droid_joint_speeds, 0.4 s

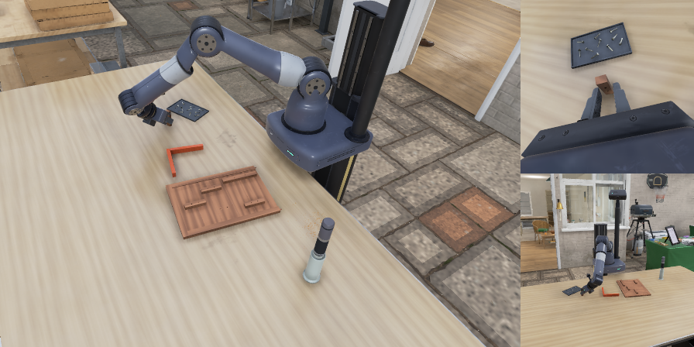R joints 27 74 53 -36 83 138, 451 -342 795, -62 -34 -71, -49 87 1, 24. Torso joints 500. Base. Camera 844 817 1641, -44 -59 -68, -84 54 8

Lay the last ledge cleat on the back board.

[0.00, -0.01, 0.03, -0.01, -0.02, 0.02, 1.00, 0.000, 0.000, 0.000, 0.000]
